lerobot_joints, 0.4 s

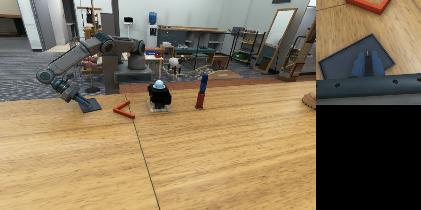R joints 129 75 -28 49 60 102 35, -299 -484 29, 75 -15 -65, -19 -98 0, 13. Torso joints 454. Base. Camera -184 -1333 458, 28 84 -47, 95 -29 6
{"j1.pos": 128.6, "j2.pos": 74.9, "j3.pos": -27.5, "j4.pos": 48.8, "j5.pos": 59.9, "j6.pos": 102.2, "j7.pos": 34.8, "grip.pos": 12, "t1.pos": 453.6, "forward.pos": 0.0, "left.pos": 0.0, "turn_left.pos": 0.0}

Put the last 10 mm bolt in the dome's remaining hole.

{"j1.pos": 131.8, "j2.pos": 78.7, "j3.pos": -24.7, "j4.pos": 42.9, "j5.pos": 61.9, "j6.pos": 107.3, "j7.pos": 37.2, "grip.pos": 12, "t1.pos": 453.6, "forward.pos": 0.1, "left.pos": -0.1, "turn_left.pos": 0.0}
